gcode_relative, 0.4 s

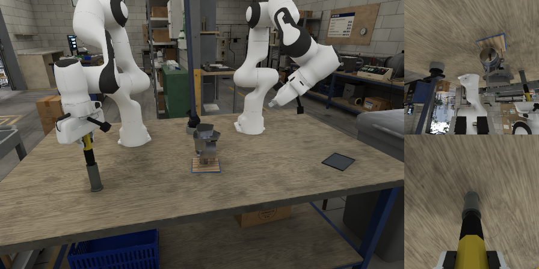R 481 -488 968, 0 1 -100, 90 -43 0, 30. L 471 248 1061, -40 -58 -71, 82 -57 0, 11. Camera 1310 -239 1325, -89 20 -40, 22 98 -1

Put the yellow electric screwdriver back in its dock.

T1 G91 G1 X-0.2 Y0.4 Z-1.4 A-0.1 B0.1 C0.0 S46.1
